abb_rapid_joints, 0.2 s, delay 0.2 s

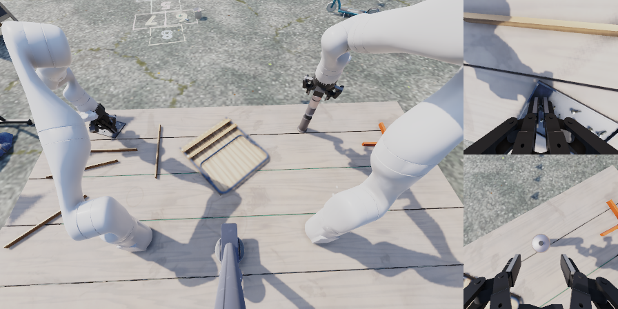R joints 17 10 13 112 18 39 133, 512 -362 253, 36 -21 -91, -51 -86 0, 63. L joints -14 53 26 82 -34 57 -135, 555 546 30, 1 -15 -99, -13 98 -15, 6. Camera -92 -3 811, 52 -2 -85, -4 -100 0
T_ROB_R: MoveAbsJ [16.6,10.2,13.2,112.0,18.4,38.7,133.0], vmax, fine, tool0;
T_ROB_R: g_MoveTo 62.6;
T_ROB_L: MoveAbsJ [-14.3,53.1,25.5,82.2,-34.2,57.1,-135.1], vmax, fine, tool0;
T_ROB_L: g_MoveTo 5.9;

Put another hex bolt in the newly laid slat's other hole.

T_ROB_L: MoveAbsJ [-12.3,51.6,26.6,81.0,-31.3,61.3,-136.0], vmax, fine, tool0;
T_ROB_L: g_MoveTo 3.3;
